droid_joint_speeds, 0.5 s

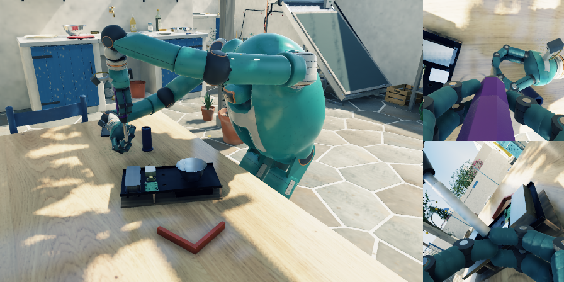R joints 59 35 -27 62 133 -69 51, 573 -46 111, 0 100 -5, 61 -4 -79, 0, tips 0 -5 128, 12 5 130, -12 4 130. L joints 113 29 -60 52 -83 97 -43, 593 -16 250, -9 -24 -97, -3 -97 24, 22, tips 0 19 145, 12 -21 146, -12 -19 146. Torso joints 424. Base. Camera 892 1031 590, -48 -78 -39, -86 52 1

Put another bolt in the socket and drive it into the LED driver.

[0.09, 0.16, -0.15, 0.18, -0.16, 0.10, 0.38, 1.00, 0.000, 0.000, 0.000, 0.000, 0.000, 0.000, 0.000, -0.001, 0.002, 0.02, 0.00, 0.00, -0.02, 0.01, 0.02, -0.01, 0.94, 0.000, 0.000, 0.000, 0.000, 0.000, 0.000, 0.000, 0.000, 0.000, 0.000, 0.000, 0.000, 0.000]
